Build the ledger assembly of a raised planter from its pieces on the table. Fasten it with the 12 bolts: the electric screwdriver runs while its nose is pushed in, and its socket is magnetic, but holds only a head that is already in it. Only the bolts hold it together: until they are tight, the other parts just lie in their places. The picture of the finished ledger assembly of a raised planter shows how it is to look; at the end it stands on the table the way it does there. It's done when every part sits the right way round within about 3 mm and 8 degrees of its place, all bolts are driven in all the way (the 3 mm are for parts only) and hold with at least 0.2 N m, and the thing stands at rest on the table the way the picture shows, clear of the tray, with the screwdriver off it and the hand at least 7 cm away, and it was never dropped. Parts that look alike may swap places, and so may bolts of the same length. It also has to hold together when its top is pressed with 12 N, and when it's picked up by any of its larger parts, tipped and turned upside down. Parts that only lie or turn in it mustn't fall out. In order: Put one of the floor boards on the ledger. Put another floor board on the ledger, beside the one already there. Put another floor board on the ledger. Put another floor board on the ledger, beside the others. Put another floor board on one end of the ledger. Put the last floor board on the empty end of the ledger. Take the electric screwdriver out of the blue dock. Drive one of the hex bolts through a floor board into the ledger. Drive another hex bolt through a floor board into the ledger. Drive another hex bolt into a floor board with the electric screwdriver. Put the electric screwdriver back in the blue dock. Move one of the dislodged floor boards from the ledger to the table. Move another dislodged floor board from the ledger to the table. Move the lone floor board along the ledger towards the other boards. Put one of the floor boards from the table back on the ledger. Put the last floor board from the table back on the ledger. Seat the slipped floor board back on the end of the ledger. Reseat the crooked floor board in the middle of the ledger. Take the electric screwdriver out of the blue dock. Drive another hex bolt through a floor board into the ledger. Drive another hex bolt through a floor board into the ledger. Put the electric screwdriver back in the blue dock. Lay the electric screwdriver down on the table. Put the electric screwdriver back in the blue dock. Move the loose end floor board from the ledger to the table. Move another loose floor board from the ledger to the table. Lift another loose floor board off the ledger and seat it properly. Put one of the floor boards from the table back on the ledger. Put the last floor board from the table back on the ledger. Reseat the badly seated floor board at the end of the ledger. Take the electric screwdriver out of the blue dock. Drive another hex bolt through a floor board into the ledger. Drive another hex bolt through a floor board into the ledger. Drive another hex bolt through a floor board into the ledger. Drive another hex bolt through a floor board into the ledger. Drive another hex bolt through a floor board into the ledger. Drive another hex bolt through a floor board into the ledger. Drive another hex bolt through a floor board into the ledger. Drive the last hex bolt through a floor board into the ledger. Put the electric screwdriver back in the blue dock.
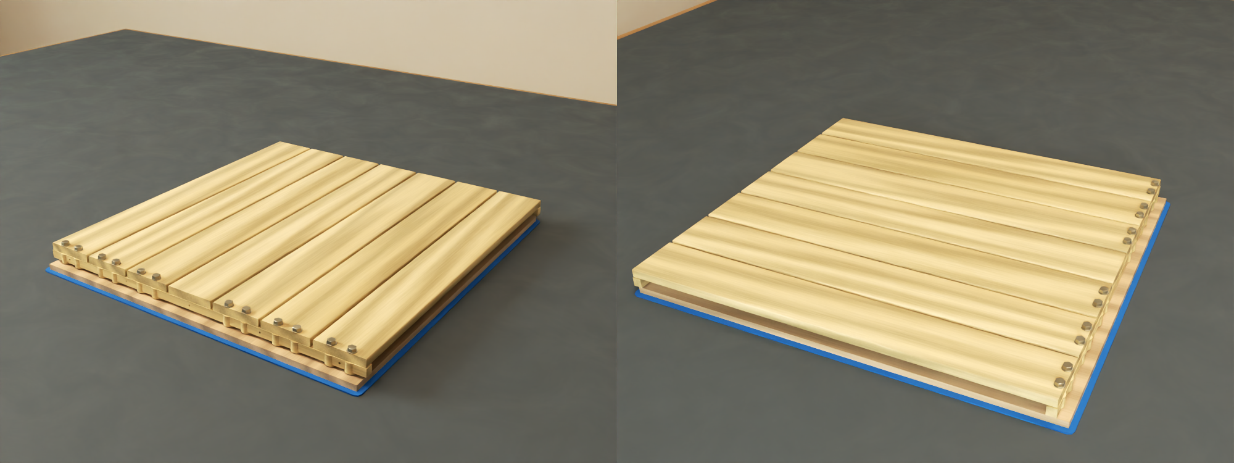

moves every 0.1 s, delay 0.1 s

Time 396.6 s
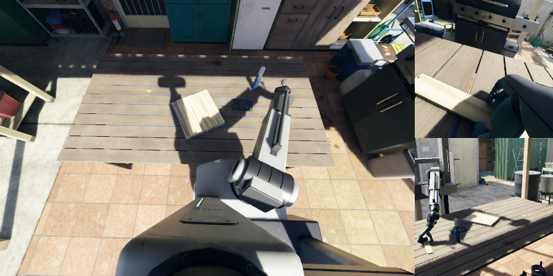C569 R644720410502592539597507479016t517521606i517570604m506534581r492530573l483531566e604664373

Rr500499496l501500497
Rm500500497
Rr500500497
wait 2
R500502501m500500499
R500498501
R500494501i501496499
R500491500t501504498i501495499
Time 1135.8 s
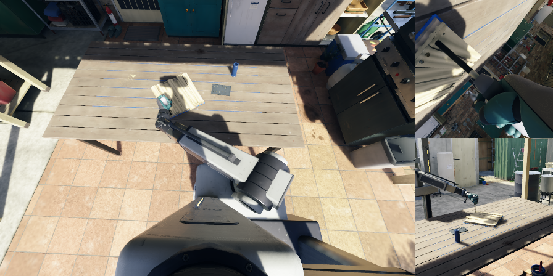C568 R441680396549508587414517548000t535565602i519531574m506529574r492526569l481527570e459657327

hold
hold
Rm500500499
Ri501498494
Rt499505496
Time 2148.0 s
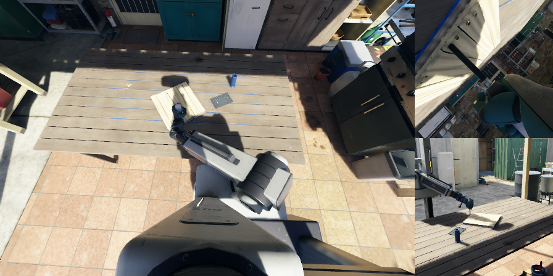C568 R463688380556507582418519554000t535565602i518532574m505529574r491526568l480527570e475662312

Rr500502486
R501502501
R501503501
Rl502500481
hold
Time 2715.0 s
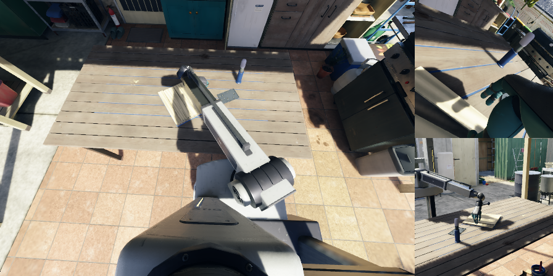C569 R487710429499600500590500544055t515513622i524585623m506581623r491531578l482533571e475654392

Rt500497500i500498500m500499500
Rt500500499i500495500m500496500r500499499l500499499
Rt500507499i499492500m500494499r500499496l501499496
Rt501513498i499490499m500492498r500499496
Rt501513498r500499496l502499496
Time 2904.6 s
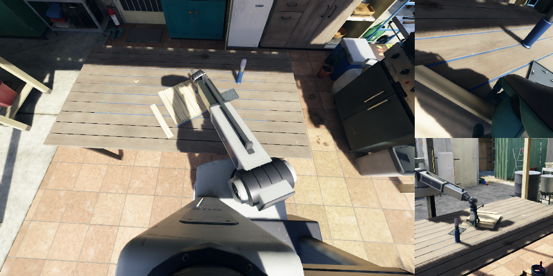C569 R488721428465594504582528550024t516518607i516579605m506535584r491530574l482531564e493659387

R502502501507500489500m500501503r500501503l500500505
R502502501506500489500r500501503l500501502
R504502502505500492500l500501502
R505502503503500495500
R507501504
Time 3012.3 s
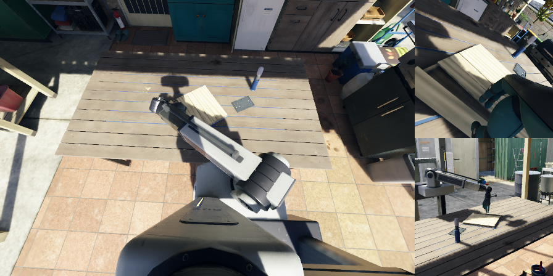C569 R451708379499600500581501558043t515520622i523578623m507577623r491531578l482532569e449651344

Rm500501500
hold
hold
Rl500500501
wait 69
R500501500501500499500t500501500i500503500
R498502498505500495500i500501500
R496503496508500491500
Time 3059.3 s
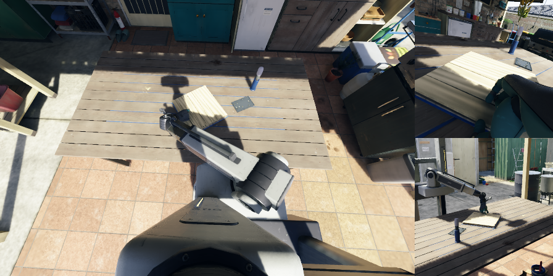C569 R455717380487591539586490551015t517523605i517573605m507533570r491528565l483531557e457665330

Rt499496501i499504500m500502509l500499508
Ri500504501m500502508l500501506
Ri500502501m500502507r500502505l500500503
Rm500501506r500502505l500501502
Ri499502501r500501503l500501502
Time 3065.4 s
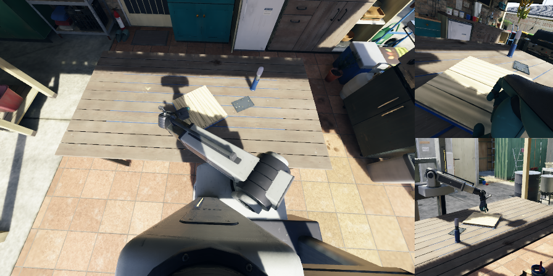C569 R455711380487591539586490551024t516518606i516579605m506536586r492532578l482532570e458660329

Rt502483514i501519514m498535534r497516532l497510521
Rt498477513i504520510m499556533r495548542l492536534
Rt499481507i504511504m500552520r496562530l490559527
Rt500489502i502506500m499533505r499550512l492558507
Rt501495500i502503499m500519499r500534499l496535495
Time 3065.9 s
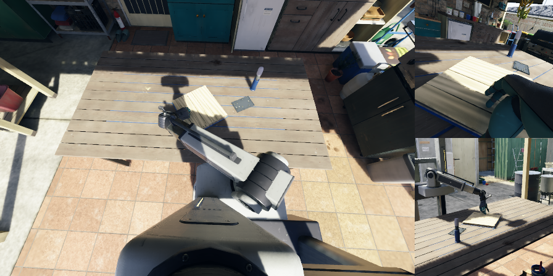C569 R455711380488591539586490551088t516493622i519601620m505592624r487581623l473576606e458660329

Rr501518496l500515494
Rt498499500r500509497l501505497
R501498501499499499500t498499500
R504493504497498495500
R507489508495496491500
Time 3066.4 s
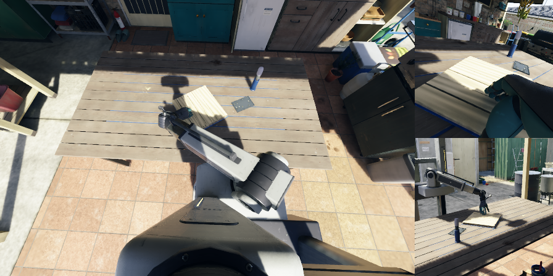C569 R456710381490592537585488552093t516490622i521603619m504605623r487605619l472601598e457659330

R510489512493494489500
R513491514492493487500
R517491515492492485500
R520491516492492485500
R521492518492493486500
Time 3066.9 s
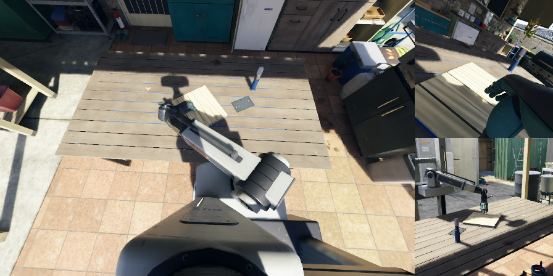C569 R463705386508597524574478564093t515490622i521603619m504605623r487606619l472601598e459654339

R522493519492493486500
R524493520492493485500
R525493521492493485500
R527494521492493485500
R529495521492493485500
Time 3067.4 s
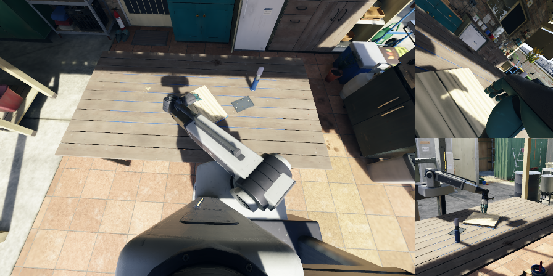C569 R476701396532594511557472577093t515490622i521603619m504605623r487606619l472601598e464653350

R530496520492492486500
R530496519492492486500
R532496519492493485500
R534496519492493485500
R536496520492493486500
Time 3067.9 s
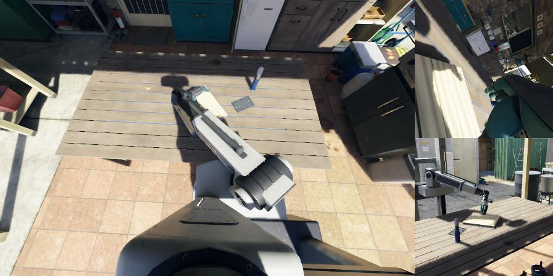C569 R494699406555583503538472588093t515490622i521603619m504605623r487606619l472601598e473655360

R537496521493493486500
R538496521493492485500
R538496520492492485500
R539497519492492485500
R540498519492492485500
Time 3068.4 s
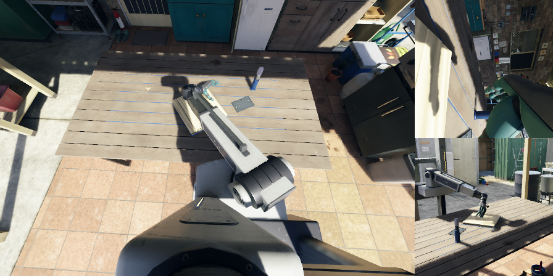C569 R515696417576566501518479596093t515490622i521603619m504605623r487606619l472601598e487658369

R541497519492493485500
R541497519492493486500
R542496517492492486500
R543495516492492486500
R545495517492492485500
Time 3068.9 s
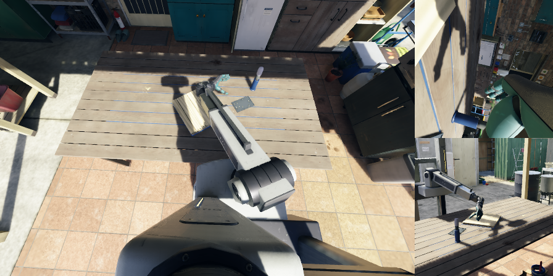C569 R540693427591540504498494600093t515490622i521603619m504605623r487606619l472601598e503661375

R546496517493492486500
R548496516493493486500
R547496515493493487500
R542496512494494489500
R534497509495495491500
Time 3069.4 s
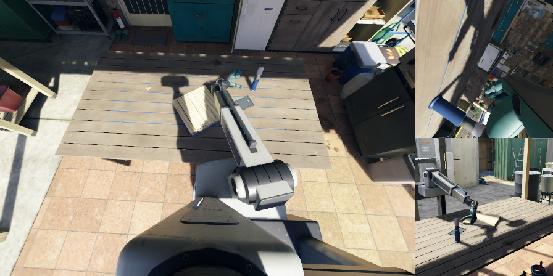C569 R562690435597520511487509599093t515490622i521603619m504605623r487606619l472601598e523664380

R528498506496496493500
R522499504497497495500
R511499502499498497500
hold
R500500500500500500500
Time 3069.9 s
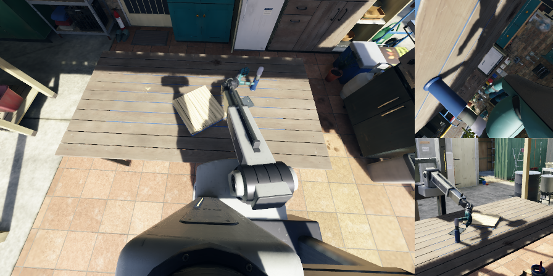C569 R573688437598510516483516597093t515490622i521603619m504605623r487606619l472601598e531665380

hold
R501500501
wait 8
R502501501
R511502503500500499500
R521503505499500497500
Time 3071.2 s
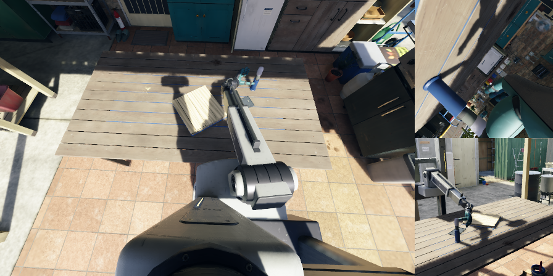C569 R576689438598509516483516597093t515490622i521603619m504605623r487606619l472601598e533666381

R525504505499500496500
R525504506500500496500
R526504506500500497500
R527504506499500497500
R525503505
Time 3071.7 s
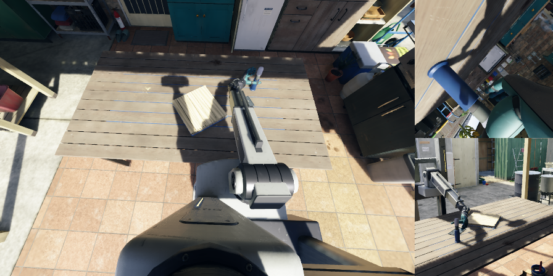C569 R590691441599503515484519597093t515490622i521603619m504605623r487606619l472601598e543670384

R522502504
R521501503
R520500503
R516500502
R510501501
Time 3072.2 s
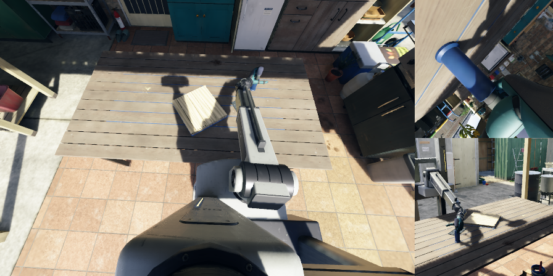C569 R600691442599503515484519597093t515490622i521603619m504605623r487606619l472601598e552670386

R508501501
R507500501
R505500501
Ri501500500
hold
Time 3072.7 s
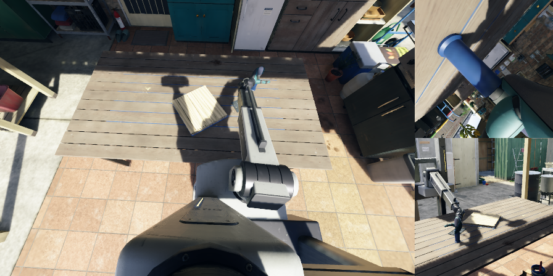C569 R602691442599503515484518597093t515490622i521604619m504605623r487606619l472601598e555670386

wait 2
Rt502508502i500486503m500495501r500499501
R501501501500500499500t509526502i500458499m500469499r500482504l500495503
Rt514552495i499435475m501444484r501447495l502470507
Rt514561484i500444456m501436461r503429468l506441494
Rt510547482i499470459m500455458r504443451l509437470
Rt505523487i499491478m500479470r503471457l514460460
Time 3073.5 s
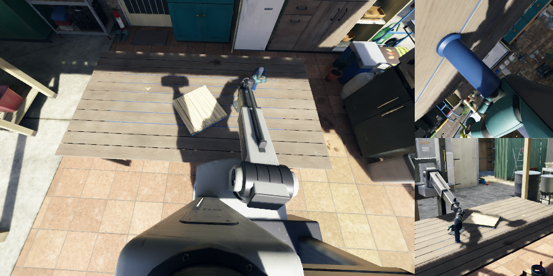C569 R602691443599503515485518597000t530545616i521537593m505541600r489542606l469554603e555670387

Rt503513492i499495487r502492475l506484468
Rt500511492i499495487m500498491r501498489l501494480
Rt498509494i498495486r500499491l501496484
Rt498508495i498495486r500500491l501496484
R499502498t500504498i498496488r500500490l501497483
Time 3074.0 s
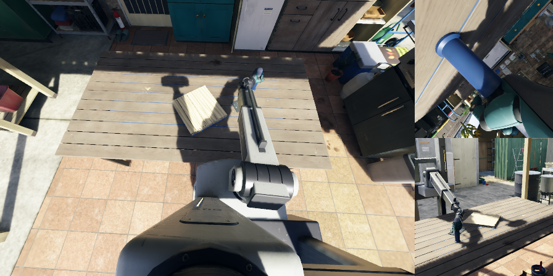C569 R603691443599504514485518597000t536559606i519535579m505529575r492526574l480531574e555670387

Rt499503498i499497489r500500489l501497482
Rt499504497i499497489r500500489l502498482
Ri500497489r500500488l502498481
Ri500496490l503498480
Rt499503498i500496489r500501487l503499479
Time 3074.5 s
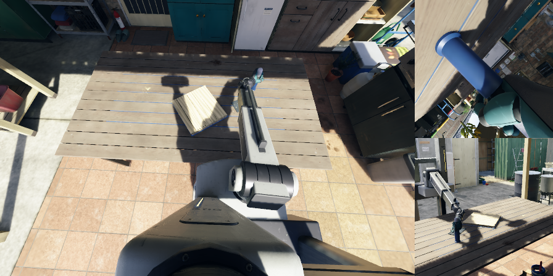C569 R603691443599503514486517597000t535563603i519533574m505529574r492526573l480530573e555670387

Rl503499479
Rr500502487l503499478
Rr500502486l503499477
Ri500496489
Rr500502485
Rl502499476
Rr500503485
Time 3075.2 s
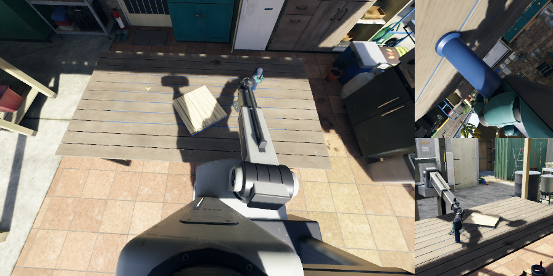C569 R603691443599503514486518597000t535563603i519532574m505529574r492525572l480529572e555670387

Rr500503484l502499475
Rl503499476
Ri500496489
Rr500504483l503499475
hold
Rr500503484
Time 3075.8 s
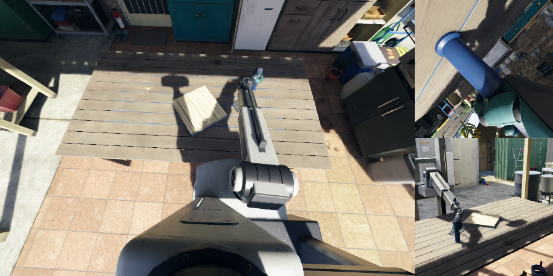C569 R603691443599503514486518597000t535563603i519531574m505529574r492526571l480529571e555670387

hold
hold
hold
Rr500503483
hold
hold
hold
hold
hold
hold
hold
hold
Rr500502482
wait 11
Ri500497490
hold
hold
hold
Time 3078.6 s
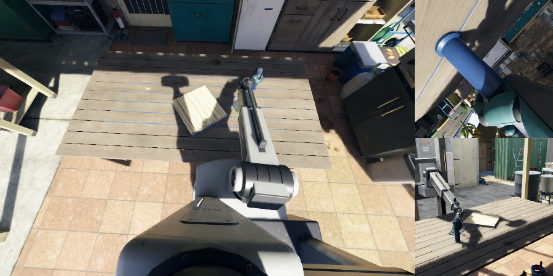C569 R603691443599503514486518597000t535563603i519531573m505529574r492525571l480529571e555670387

hold
Rl502499475
R500499499
R502494499
R502487499
R501481499
R501474500
R501467501r500503481
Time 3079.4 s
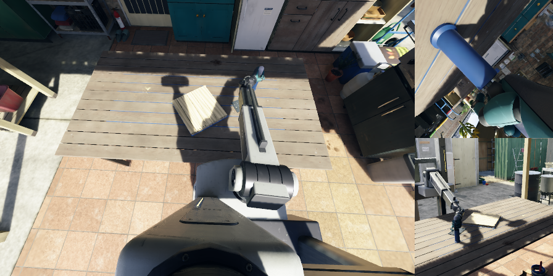C569 R604682443599502515485518597000t535563603i519531573m505529574r492525571l480528571e556663386

R500465501i501498490
R499465500r500503483
R500464500
R502464500
R503476501i500498491
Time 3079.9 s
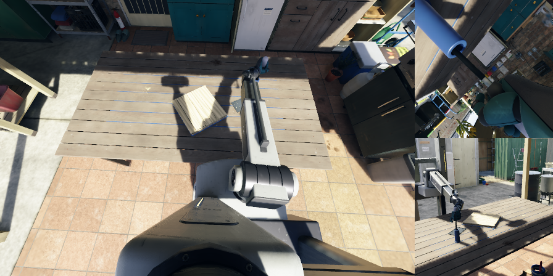C569 R604663443599502515484519597000t536563603i519531573m505529574r492525571l480528571e556647385

hold
R500499500
R500500500
Rr499503483
Ri501498491
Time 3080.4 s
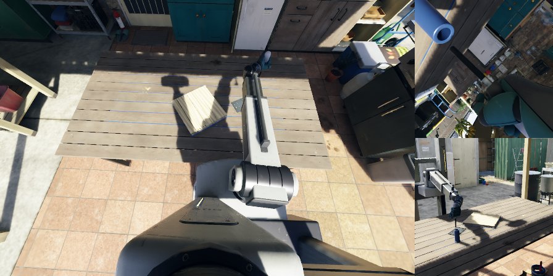C569 R604661443599502515484518597000t536563603i519531573m505529574r492525571l480528571e556645385

hold
R500500500500500501500
hold
hold
Ri500498492
hold
hold
hold
Ri501499492
hold
hold
hold
Rr500503484
hold
hold
hold
Ri500498493
Rr499503484
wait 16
Ri501498494
Rr500503484 B497495500
B492486500
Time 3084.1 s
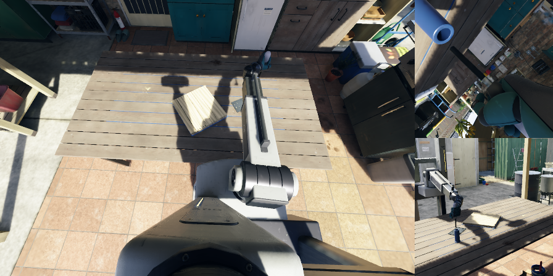C569 R604661443599502515484519597000t536563603i519531573m505529574r492525571l480528571e556645384

R503499499 B488479500
B487478500
B492486500
hold
Ri500498494
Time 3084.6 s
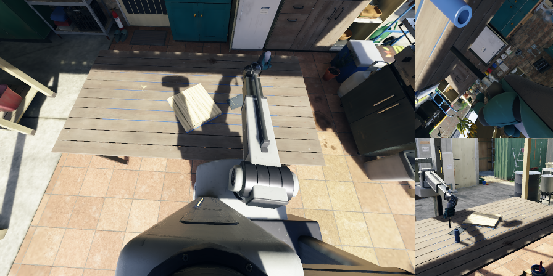C568 R601661445599502517483518597000t536563603i519531573m505529574r492525571l480528571e553645387

hold
hold
Rr499503484
hold
hold
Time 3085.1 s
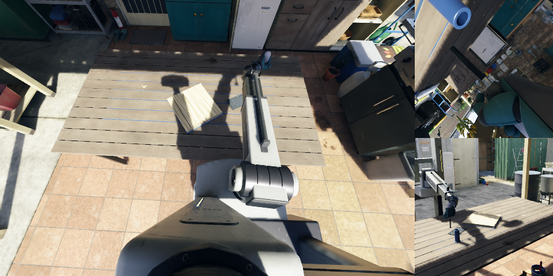C569 R605662441599502516484518597000t536563603i519531574m505529574r492525571l480528571e557646383

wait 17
Rr500503485
hold
hold
hold
hold
R500499500499500501500
R499498501496500504500
R497497502493499508500
R493499501490498510500
R490502500489498512500
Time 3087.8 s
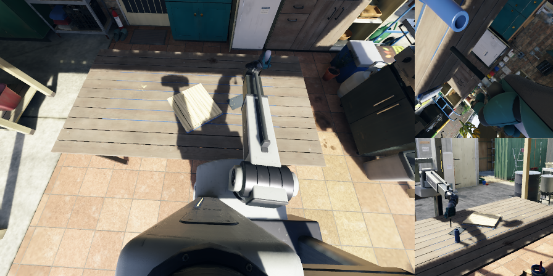C569 R603661441598510517481524595000t536563603i519531574m505529574r492525571l480528571e557640383

R488505499489497512500
R486507498489496513500
R484510497488495514500
R483512496488494514500
R482514494489494513500
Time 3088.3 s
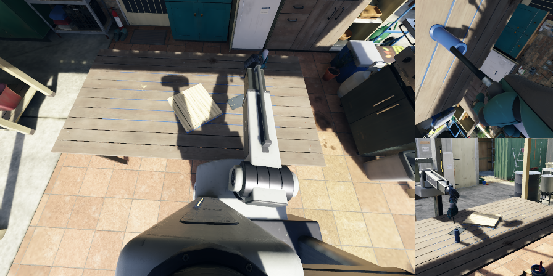C569 R595666440592535519468539586000t536563603i519531574m505529574r492525571l480528571e557631384

R482516493490493514500
R482517493490492515500
R481518494490492514500
R480519494491491514500
R480520493492491515500r499503484
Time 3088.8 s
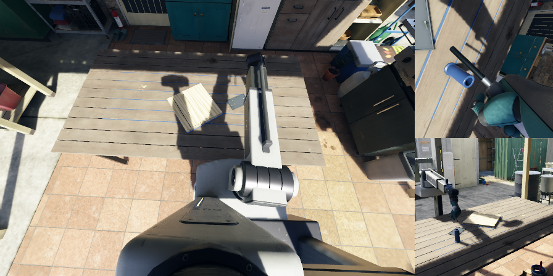C569 R584676437578559523446543572000t536563603i519531573m505529574r492525571l480528571e559629383

R478521493493491515500
R476522493494490515500
R475524492494489515500i500499494
R476524490495489515500
R476524490496490515500
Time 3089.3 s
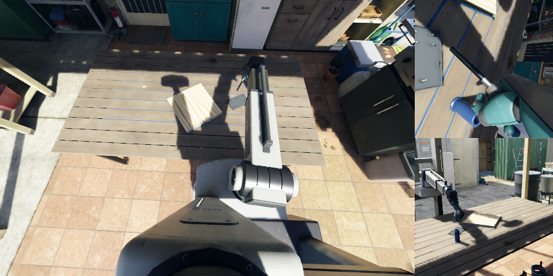C569 R569690432553580528422533553000t536563603i519532573m505529574r492525571l480528571e562635382

R477524491496490515500
R480525492497489514500t499502499
R483525494499490513500
R489522496499493510500
R495519497499496507500
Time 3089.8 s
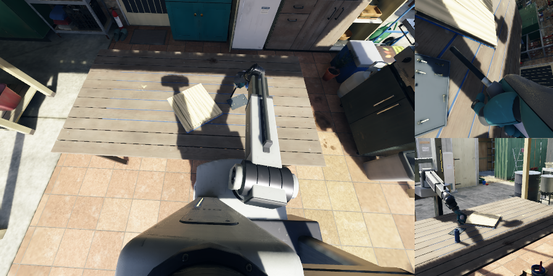C569 R558702429530590532409516538000t536563603i519532573m505529574r492525571l480528571e566646382

R499512498i501498494
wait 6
Rr500503484
hold
Ri500498494
hold
